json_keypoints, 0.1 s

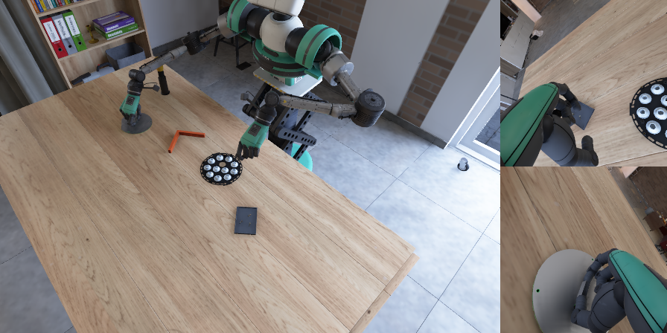R 628 -357 767, 5 -7 -100, 86 51 0, 11, tips 17 28 106, 18 65 107, 7 45 63, -10 43 56, -22 41 51. L 480 271 934, 1 0 -100, -99 -17 -1, 26, tips 16 -19 106, 16 -75 107, 6 -44 74, -10 -40 66, -21 -39 60. Base. Camera 1022 848 1774, -46 -48 -75, -73 68 1
{"right": {"points": [622.4, -348.2, 887.0, 614.5, -364.8, 767.4, 641.5, -348.7, 767.5], "thumb": [17.1, 28.4, 106.4], "index": [17.8, 65.0, 107.4], "middle": [6.6, 44.7, 63.1], "ring": [-10.0, 42.8, 56.1], "little": [-22.0, 41.5, 50.8]}, "left": {"points": [478.7, 270.5, 1053.7, 457.0, 266.7, 933.5, 502.2, 274.6, 933.9], "thumb": [15.8, -18.7, 106.4], "index": [16.3, -75.4, 107.3], "middle": [6.0, -43.9, 74.2], "ring": [-10.1, -40.4, 66.0], "little": [-21.4, -39.4, 59.6]}, "base": [0.0, 0.0, 0.000]}

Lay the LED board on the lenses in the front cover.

{"right": {"points": [622.6, -348.1, 890.6, 619.6, -361.9, 771.1, 636.8, -351.6, 771.1], "thumb": [18.0, 37.5, 103.0], "index": [19.5, 55.5, 104.0], "middle": [6.6, 44.7, 63.0], "ring": [-10.1, 43.0, 56.0], "little": [-21.7, 41.5, 50.7]}, "left": {"points": [478.8, 270.5, 1053.4, 457.2, 266.8, 933.3, 502.1, 274.6, 933.6], "thumb": [15.8, -18.6, 106.5], "index": [16.0, -75.4, 107.1], "middle": [6.2, -43.6, 74.0], "ring": [-10.5, -40.9, 65.3], "little": [-21.1, -39.4, 59.7]}, "base": [0.0, 0.1, 0.000]}
